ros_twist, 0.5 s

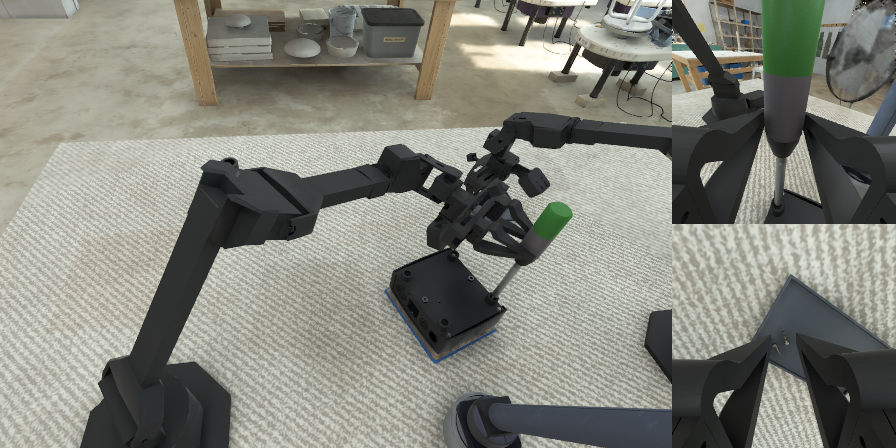R 470 -176 44, 7 4 -100, 57 -82 1, 22. L 181 -83 219, -76 -64 -14, -64 77 -1, 32. Camera -121 261 625, 67 -13 -73, -14 -99 5

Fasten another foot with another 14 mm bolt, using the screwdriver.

right_twist: {linear: {x: 0.000, y: 0.000, z: 0.001}, angular: {x: 0.00, y: 0.00, z: 0.00}}
right_gripper: {position: 0.022}
left_twist: {linear: {x: 0.001, y: 0.004, z: -0.003}, angular: {x: -0.02, y: 0.02, z: -0.01}}
left_gripper: {position: 0.027}
